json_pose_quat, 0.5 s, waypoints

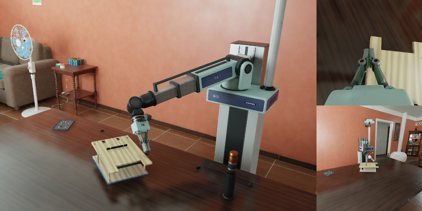R 721 -156 119, 37 60 -71, 91 -39 14, 0. Base. Camera 1734 568 792, -78 -52 -35, -56 83 3
{"arm": {"position": [0.721, -0.156, 0.119], "rotation": [0.154, -0.756, -0.531, -0.350], "gripper": 0.000}, "base": [0.000, 0.000, 0.000]}

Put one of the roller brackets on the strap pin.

{"arm": {"position": [0.725, -0.166, 0.116], "rotation": [0.194, -0.796, -0.468, -0.332]}}
